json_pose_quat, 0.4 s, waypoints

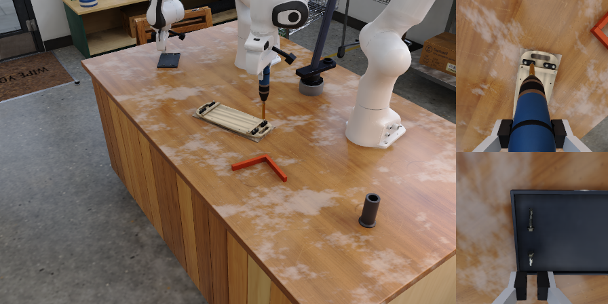R 351 -668 34, 1 -1 -100, 55 83 0, 10. L 343 116 232, -1 3 -100, 87 49 0, 36. Camera 1173 1180 917, -43 -67 -60, -84 55 -2
{"right": {"position": [0.351, -0.668, 0.034], "rotation": [0.008, 0.290, 0.957, -0.003], "gripper": 0.010}, "left": {"position": [0.343, 0.116, 0.232], "rotation": [0.014, -0.503, -0.864, -0.010], "gripper": 0.036}}

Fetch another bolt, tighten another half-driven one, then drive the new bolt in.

{"right": {"position": [0.351, -0.668, 0.035]}, "left": {"position": [0.344, 0.115, 0.227], "rotation": [0.014, -0.502, -0.864, -0.010], "gripper": 0.000}}
